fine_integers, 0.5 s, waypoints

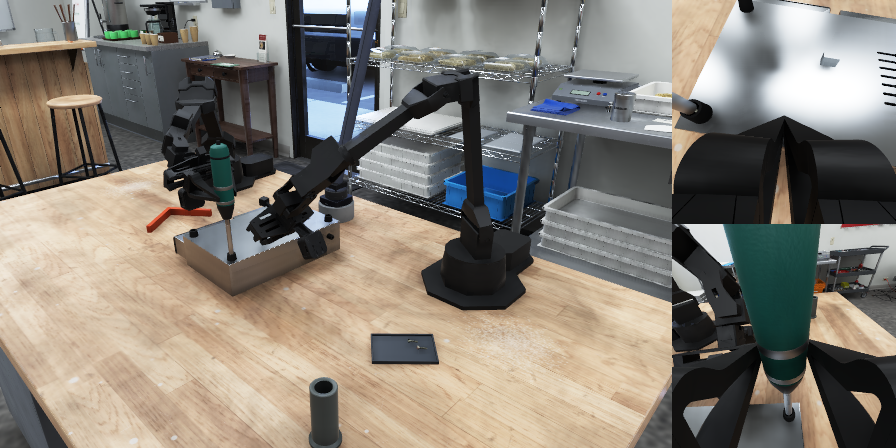R 428 121 219, 3 95 -33, 100 -3 -1, 37. L 347 127 90, 4 -63 -77, -100 -8 1, 0. Camera 943 953 587, -64 -65 -41, -71 71 -2
42824,12104,21940,-14786,-14235,-10434,3705,34734,12731,8961,19047,-17549,6720,0

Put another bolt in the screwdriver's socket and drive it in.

42856,12133,21944,-14823,-14287,-10420,2712,34678,12773,8915,18976,-17491,6808,0
